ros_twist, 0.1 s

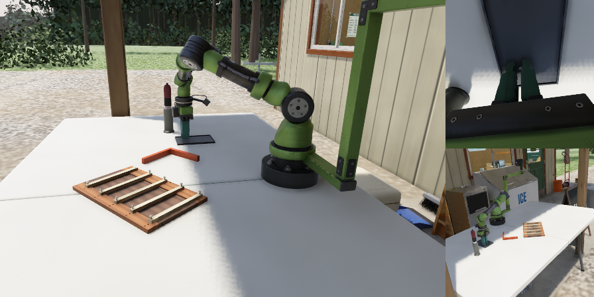R 264 -407 21, -1 -1 -100, -9 100 -1, 11. Camera 393 787 382, -22 -92 -33, -97 22 2

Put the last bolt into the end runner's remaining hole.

twist: {linear: {x: 0.009, y: -0.001, z: 0.037}, angular: {x: 0.00, y: 0.00, z: 0.00}}
gripper: {position: 0.020}
